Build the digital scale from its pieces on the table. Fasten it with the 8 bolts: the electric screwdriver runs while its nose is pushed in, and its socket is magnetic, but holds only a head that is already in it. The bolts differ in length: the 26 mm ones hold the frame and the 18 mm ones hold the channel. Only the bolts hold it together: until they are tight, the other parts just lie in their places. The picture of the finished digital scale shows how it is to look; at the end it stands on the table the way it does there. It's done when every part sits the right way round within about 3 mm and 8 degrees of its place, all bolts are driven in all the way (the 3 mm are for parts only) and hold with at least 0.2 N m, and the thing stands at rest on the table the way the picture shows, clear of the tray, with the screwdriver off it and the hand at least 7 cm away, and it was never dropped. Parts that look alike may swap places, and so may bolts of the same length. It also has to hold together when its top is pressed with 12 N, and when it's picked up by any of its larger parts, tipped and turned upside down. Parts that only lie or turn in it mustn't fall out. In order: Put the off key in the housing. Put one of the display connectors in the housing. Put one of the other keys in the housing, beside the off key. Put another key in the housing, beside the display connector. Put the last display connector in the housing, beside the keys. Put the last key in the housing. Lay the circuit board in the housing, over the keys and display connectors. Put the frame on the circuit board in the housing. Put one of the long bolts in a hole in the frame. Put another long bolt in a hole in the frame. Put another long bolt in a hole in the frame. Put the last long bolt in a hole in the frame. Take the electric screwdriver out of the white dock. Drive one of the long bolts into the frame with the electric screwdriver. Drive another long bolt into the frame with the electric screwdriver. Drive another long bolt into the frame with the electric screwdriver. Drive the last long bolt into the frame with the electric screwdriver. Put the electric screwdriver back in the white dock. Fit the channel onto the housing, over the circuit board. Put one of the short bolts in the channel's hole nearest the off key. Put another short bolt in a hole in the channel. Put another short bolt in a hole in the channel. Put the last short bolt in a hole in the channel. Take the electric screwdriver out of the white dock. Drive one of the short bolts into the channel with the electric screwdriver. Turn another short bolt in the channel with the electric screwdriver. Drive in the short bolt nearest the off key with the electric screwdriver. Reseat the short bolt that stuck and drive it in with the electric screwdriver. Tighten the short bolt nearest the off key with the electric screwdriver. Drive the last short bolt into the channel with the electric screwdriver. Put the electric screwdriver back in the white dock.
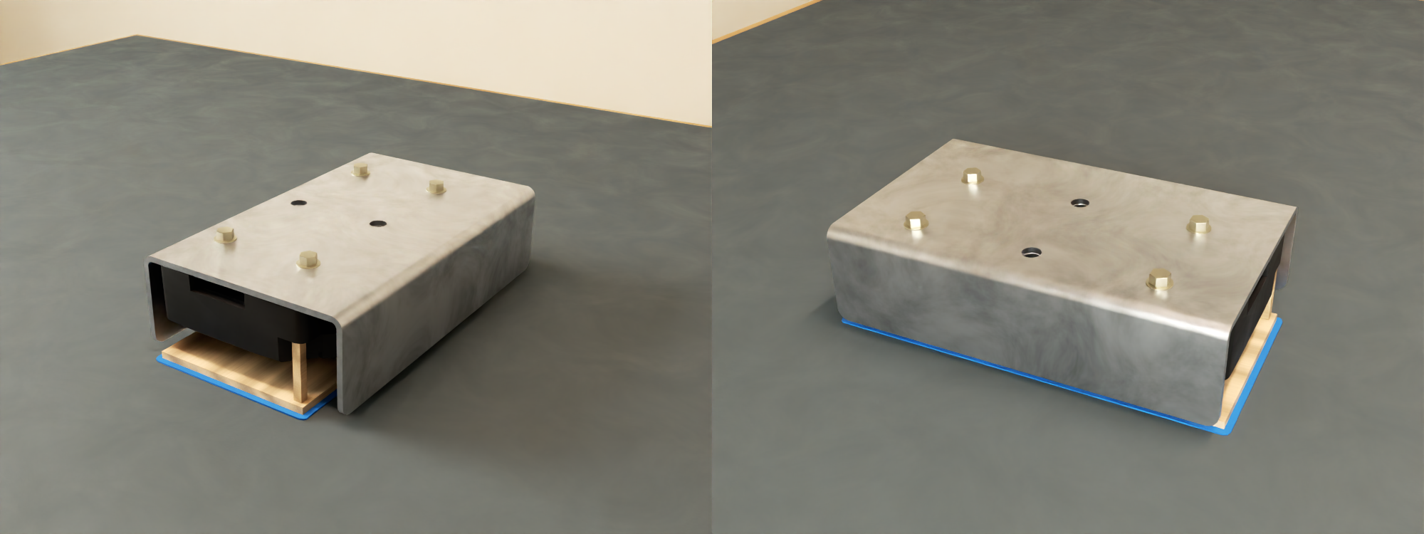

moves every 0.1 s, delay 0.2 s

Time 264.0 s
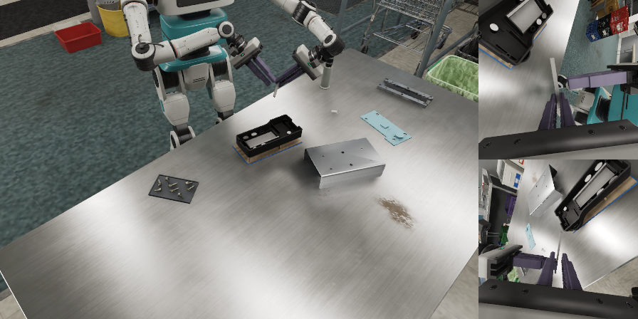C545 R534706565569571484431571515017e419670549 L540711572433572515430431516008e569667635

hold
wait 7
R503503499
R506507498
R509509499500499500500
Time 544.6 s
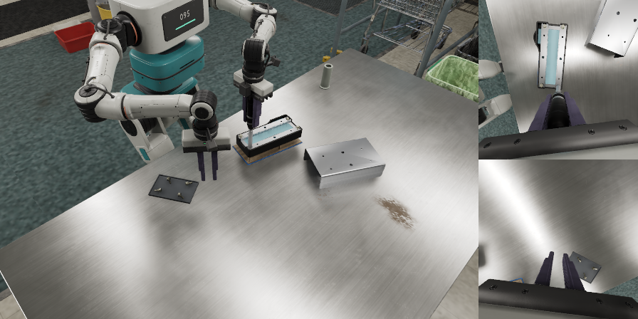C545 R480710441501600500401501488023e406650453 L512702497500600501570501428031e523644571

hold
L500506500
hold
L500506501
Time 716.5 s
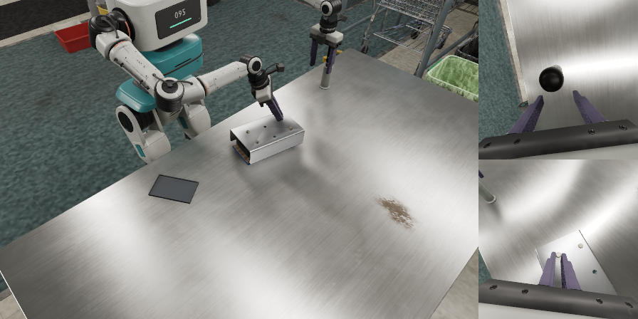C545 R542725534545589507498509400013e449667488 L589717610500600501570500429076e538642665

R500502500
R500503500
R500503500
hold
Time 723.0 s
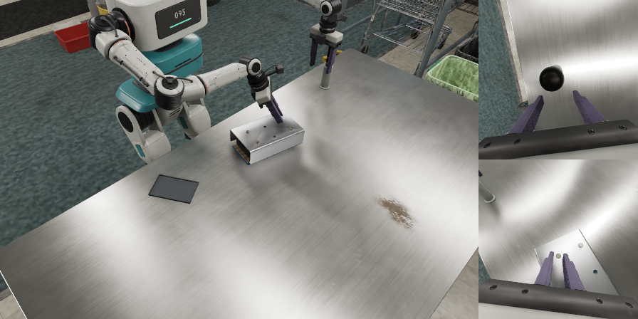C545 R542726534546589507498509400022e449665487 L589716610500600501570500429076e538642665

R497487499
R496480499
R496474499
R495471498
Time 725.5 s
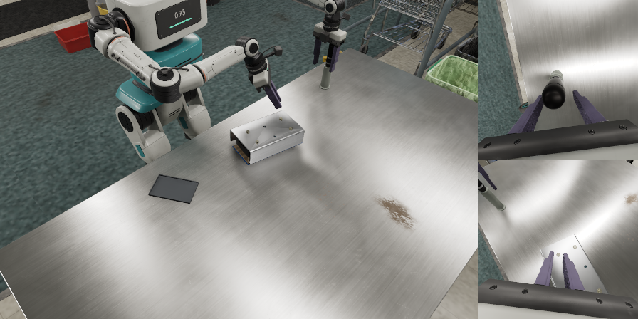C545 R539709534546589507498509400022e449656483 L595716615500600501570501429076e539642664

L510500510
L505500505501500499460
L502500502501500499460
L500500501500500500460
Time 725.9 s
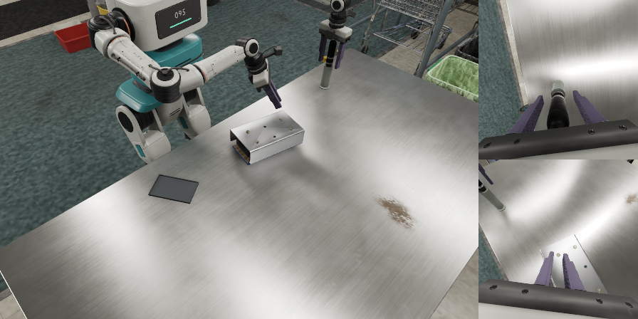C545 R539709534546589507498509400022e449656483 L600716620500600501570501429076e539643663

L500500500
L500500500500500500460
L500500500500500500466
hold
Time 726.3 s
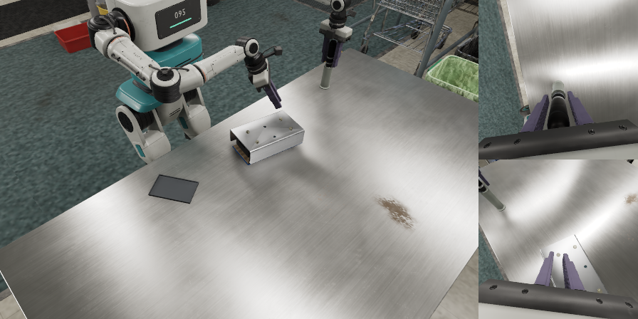C545 R539709534546589507498509400022e449656483 L600716620500600501570501429031e539643663

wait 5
L500499500
L500495500
L500488500
L500477500
L500468499
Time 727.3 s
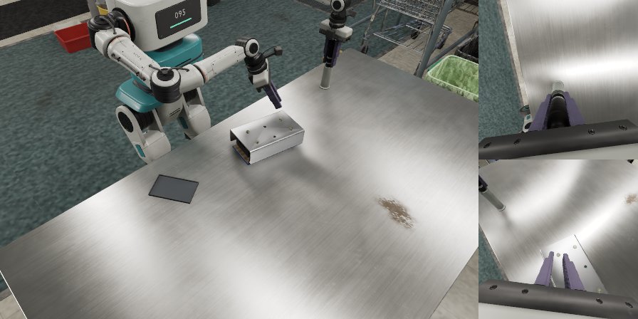C545 R539709534546589507498509400022e449656483 L600715620500600501570501429031e539642663

L500465499
L500465499
L500465500
L500465500
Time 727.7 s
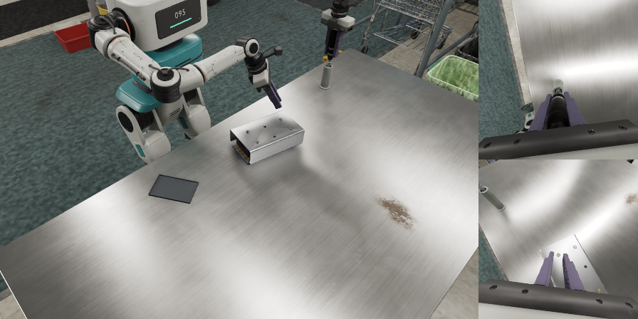C545 R539709534546589507498509400022e449656483 L600702620500600501570500429031e539639663

L500466500
L500468500
L499475500
L499484500
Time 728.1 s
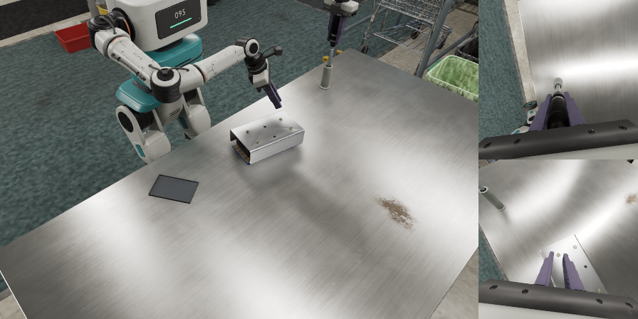C545 R539709534546589507498509400022e449656483 L600687620500600501570500429031e540636661

L500492500
hold
hold
hold
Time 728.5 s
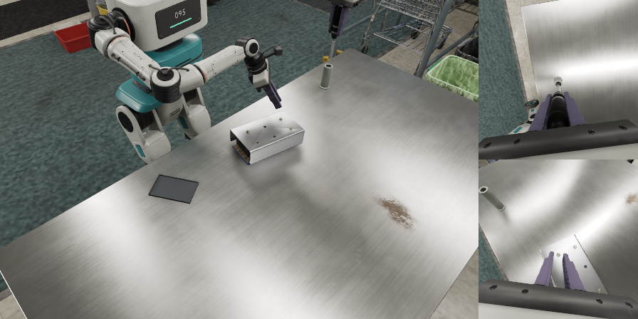C545 R539709534546589507498509400022e449656483 L600681620500600501570501429031e540634660

Le507538486
hold
hold
hold
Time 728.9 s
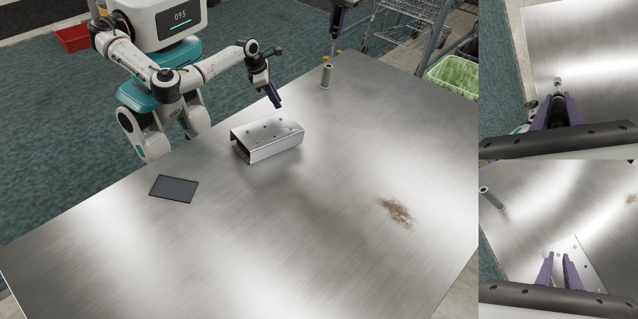C545 R539709534546589507498509400022e449657483 L600681620500600501570500428031e542643657

hold
hold
hold
hold
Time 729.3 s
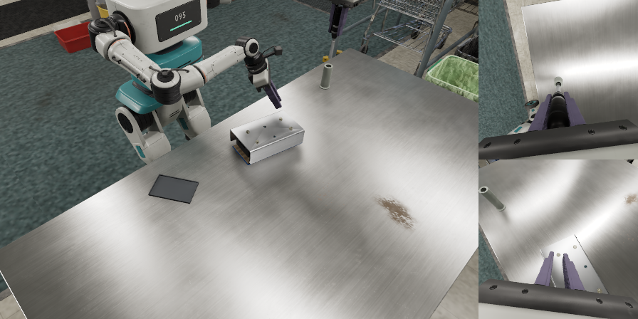C545 R539709534546589507498509400022e449657483 L600681620500600501570501429031e542644657

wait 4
R498500499500501501500 L499499498
R494500496501502502500 L496499494
R489500491502504503500 L491500487
R482501483502507505500 L485501478
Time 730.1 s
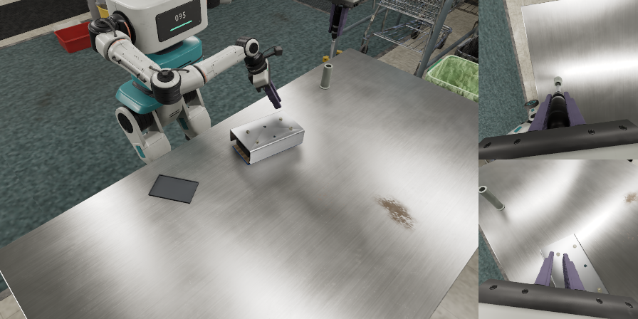C545 R538709533545589507497510401022e449657482 L599681619500600501570501429031e542644656

R475502477503509507500 L479502469e501501497
R468502471504511510500 L475502462e502495495
R463502467503513511500e480500483 L472502458e503492492
R461502467503515511500 L470504457e504492490
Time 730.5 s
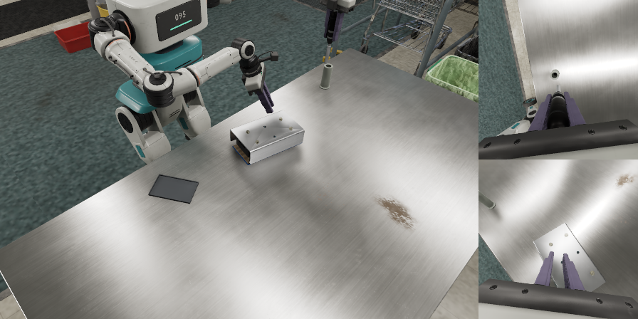C545 R527709523536593506482513402022e442655476 L591682606501600501570500429031e543644655

R461502468503515512500 L471503458
R461500468502515512500 L470502458e505494482
R460501468501515512500e479500486 L470503458e505492480
R461500467501515511500 L471502458
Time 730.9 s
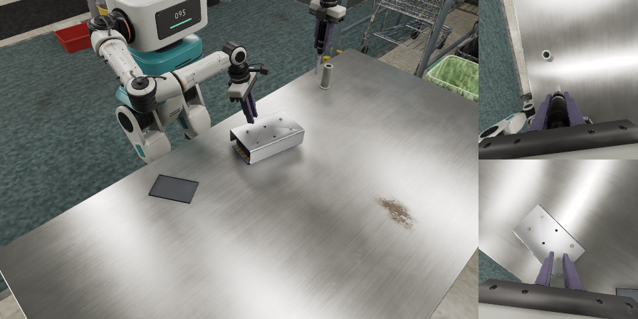C545 R510710508521598503458512410022e432654469 L578684587501600501570501429031e545642649

R462501468501514511500 L471502458500500501500e505498472
R468499472500513509500e482496490 L470501457e504490471
R474501477499510508500 L470502457
R483499484499507505500 L470502457e502494467
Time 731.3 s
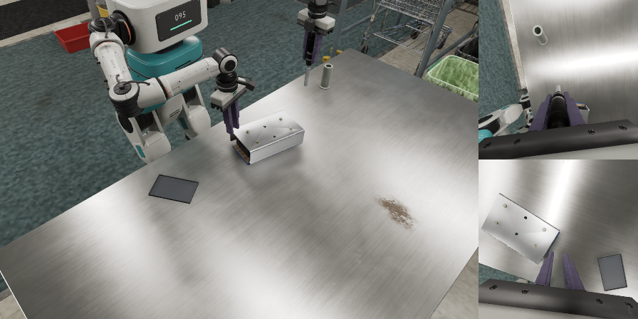C545 R494711495506600502438505421022e422655464 L565686568500600502570501429031e547639637

R489501490500504504500 L471505458
R495500496500502502500 L472504458
R499500499 L472504459
L475503464
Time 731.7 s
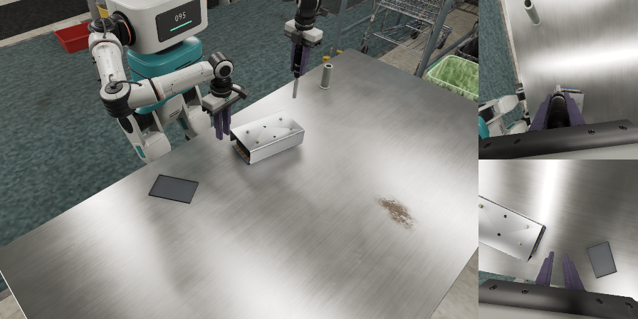C545 R488711490500600501433501426022e419653462 L552687549500600502570501429031e548638621

L480502471e495497474
L486501480
L492500488
L496500495
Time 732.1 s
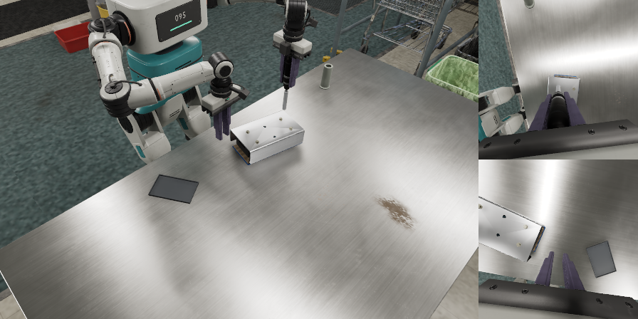C545 R488710490500600501433501426022e419653462 L543689536500600502570501429031e546637609

hold
hold
hold
hold
hold
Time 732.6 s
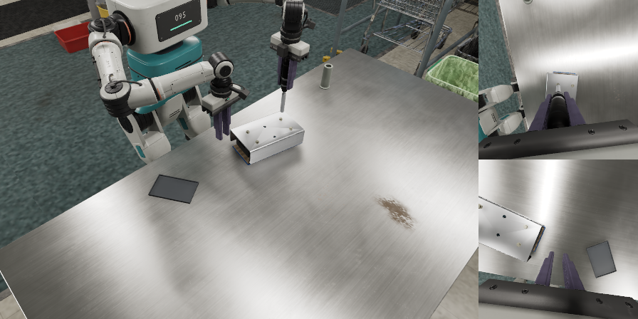C545 R488711490500600501433501426022e419653462 L543689535500600501570501429031e545637607

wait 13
L499501500500500499500
L496507501500500496500
L493512501500500494500
L491515501499500493500
L492514501499500495500
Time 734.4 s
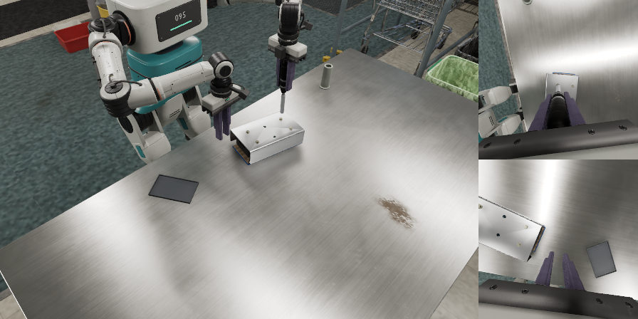C545 R488711490500600501433501426022e419653462 L541692535505600501570497429031e545638608

L497511501
L500507500
L501505500
L500505500
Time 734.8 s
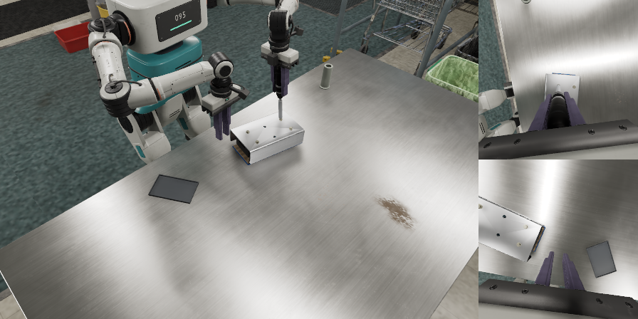C545 R488711490500600501433501426022e419653462 L539697535510600500570493429031e546640608

L500507500500500500500
L500507500
L500506500
L500506501
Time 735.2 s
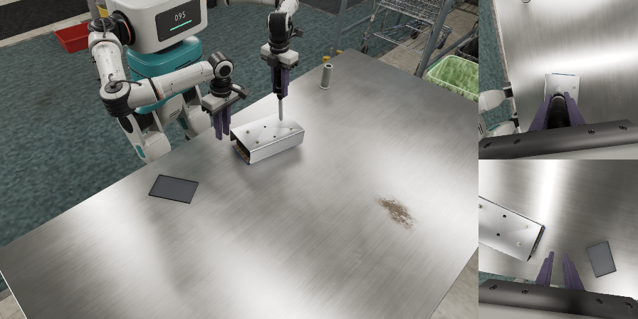C545 R488710490501600501433501426022e419653462 L539698535511599500570492429031e546641608

hold
hold
hold
hold
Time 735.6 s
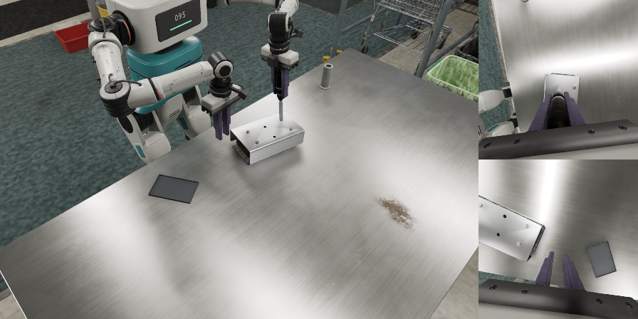C545 R488711490501600501433501426022e419653462 L539698534511599499570492429031e546641609

hold
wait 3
Le497538493
hold
hold
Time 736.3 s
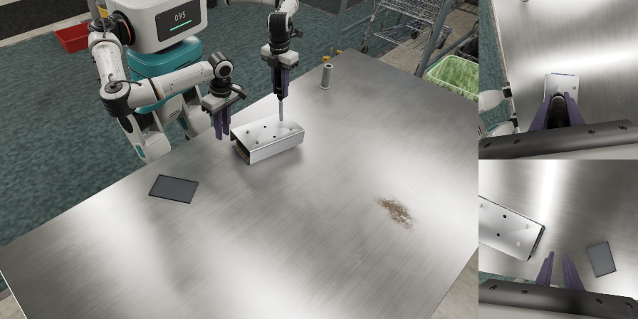C545 R488711490501600501433501426022e420654462 L539698534511599499570492429031e546647607

hold
L499505502
L500503501
L501502501502500503500
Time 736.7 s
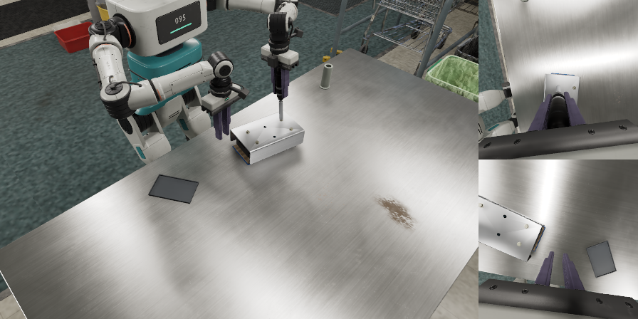C545 R488710490501600501433501426022e420655462 L539698535511599499570492429031e545650607

L505502501502500505500
L507503501502500507500
L507504501502500507500
L505505501501500505500
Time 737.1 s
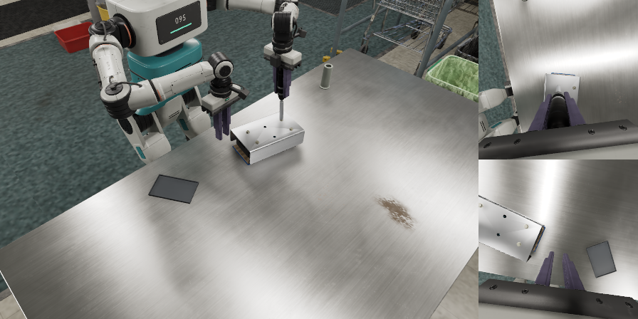C545 R488710490501600501433501426022e420655462 L541698534505600500570497429031e545650607

L503506501
L501507501501500501500
L500508501
hold
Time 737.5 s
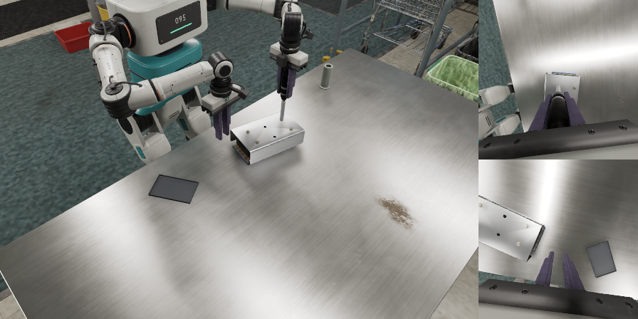C545 R488710490501600501433501426022e420655462 L543698534500600500571500429031e545650607

L500508502
hold
L500509501
hold
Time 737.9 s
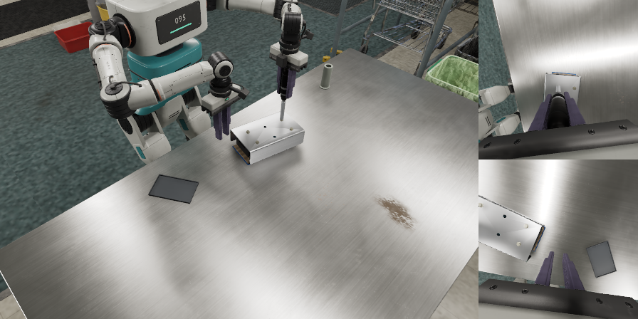C545 R488710490501600501433501426022e420655462 L543698534500600500571500429031e545651607

hold
L500510501
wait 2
L500511502
hold
L500512501
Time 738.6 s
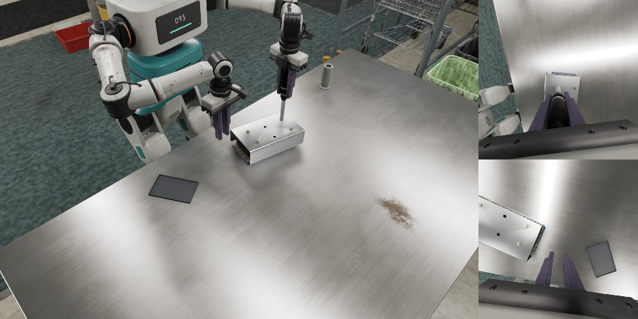C545 R488710490501600501433501426022e420655462 L543698534500600500571500429031e545651607

hold
hold
L501513501
hold
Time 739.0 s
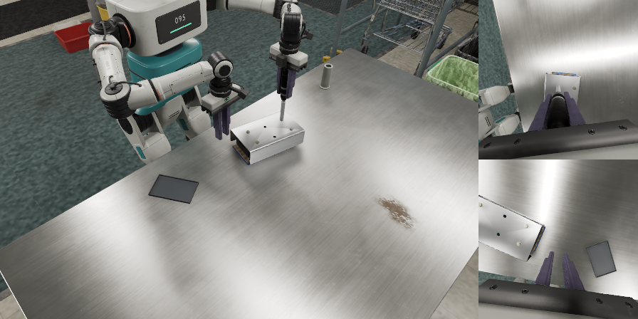C545 R488710490501600501433501426022e420655462 L543698534501600500571500429031e545651607

hold
L500514502
hold
hold
